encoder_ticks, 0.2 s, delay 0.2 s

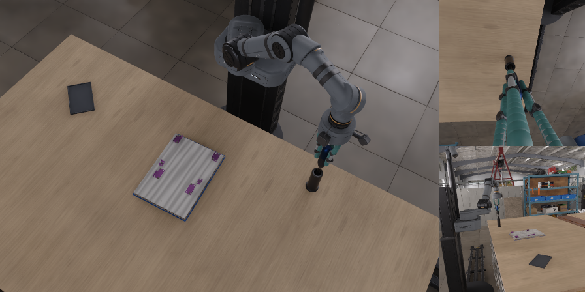R joints -23 -46 38 64 -28 92 86, 364 472 211, 1 0 -100, -69 -72 -1, 30. Torso joints 701. Base. Camera 1205 568 1475, -46 -27 -84, -52 85 2
1788,1521,2483,2779,1726,3100,3023,30,701,0,0,2048

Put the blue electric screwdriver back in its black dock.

1842,1455,2521,2815,1765,3004,3072,10,698,0,0,2048
